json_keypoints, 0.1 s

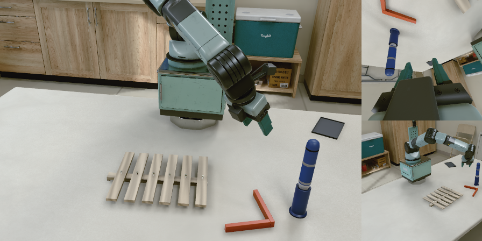R 460 221 246, -43 37 -82, -66 -76 0, 54. Camera 1276 149 682, -87 -14 -47, -16 99 1
{"arm": {"points": [511.5, 176.1, 344.4, 484.0, 248.7, 245.7, 435.4, 192.7, 245.9]}}

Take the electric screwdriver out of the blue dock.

{"arm": {"points": [511.3, 222.6, 375.3, 490.4, 284.1, 267.9, 446.9, 224.1, 267.5]}}
